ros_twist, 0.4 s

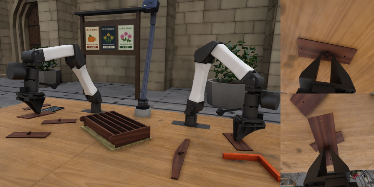R 454 -351 105, 13 -1 -99, -12 99 -3, 16. L 199 514 21, 0 -1 -100, -95 -32 0, 31. Camera 1119 433 368, -91 -37 -19, -38 93 1

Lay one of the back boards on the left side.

right_twist: {linear: {x: -0.032, y: 0.212, z: 0.037}, angular: {x: 0.16, y: -0.03, z: -0.70}}
right_gripper: {position: 0.011}
left_twist: {linear: {x: 0.000, y: 0.000, z: 0.000}, angular: {x: 0.00, y: 0.00, z: 0.00}}
left_gripper: {position: 0.031}
